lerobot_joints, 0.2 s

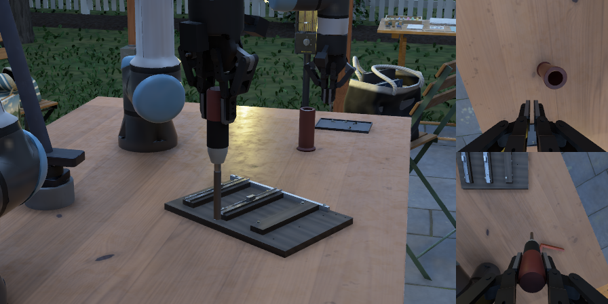R joints -3 -17 110 94 89 -63, 434 -300 1069, 1 2 -100, 87 -50 0, 31. L joints -30 1 122 122 90 51, 502 516 898, -1 -1 -100, -99 16 1, 6. Camera 687 -1263 1324, -23 92 -31, 97 24 0
{"right_j1.pos": -2.9, "right_j2.pos": -17.4, "right_j3.pos": 110.5, "right_j4.pos": 93.7, "right_j5.pos": 88.9, "right_j6.pos": -63.2, "right_grip.pos": 37, "left_j1.pos": -29.7, "left_j2.pos": 0.5, "left_j3.pos": 121.7, "left_j4.pos": 121.6, "left_j5.pos": 89.7, "left_j6.pos": 51.1, "left_grip.pos": 7}

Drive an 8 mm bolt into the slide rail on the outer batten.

{"right_j1.pos": -2.9, "right_j2.pos": -17.4, "right_j3.pos": 110.3, "right_j4.pos": 93.5, "right_j5.pos": 89.0, "right_j6.pos": -63.1, "right_grip.pos": 12, "left_j1.pos": -34.0, "left_j2.pos": 5.1, "left_j3.pos": 120.0, "left_j4.pos": 124.9, "left_j5.pos": 90.0, "left_j6.pos": 58.3, "left_grip.pos": 9}
